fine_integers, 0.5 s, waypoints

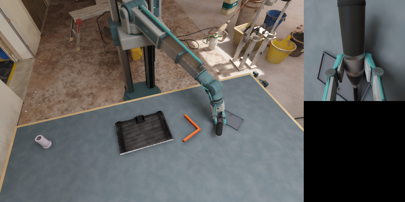R 796 324 46, 48 17 -86, -47 -78 -42, 34. Base. Camera 1177 -179 909, -59 14 -79, 27 96 -3
79594,32377,4598,-26228,8381,-6008,3375,0,0,0

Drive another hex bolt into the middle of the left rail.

80136,31949,5954,-28866,9840,-6119,0,-2,48,-2
